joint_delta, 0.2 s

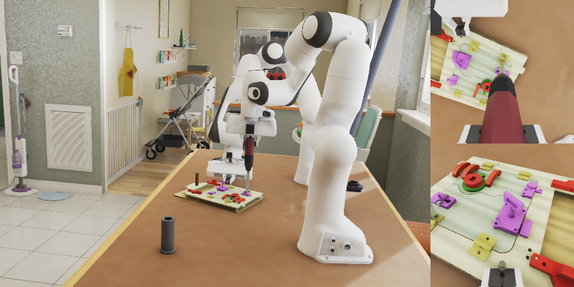R joints -10 29 26 144 96 47 9, 418 -120 38, 0 87 -50, 100 0 0, 2. L joints -6 -7 62 138 9 45 -40, 327 -40 233, 0 0 -100, -100 0 0, 34. Camera 208 1623 590, 15 -96 -22, -99 -16 4

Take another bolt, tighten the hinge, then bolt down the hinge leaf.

R501505499498502497497499 L495488504497513509492466
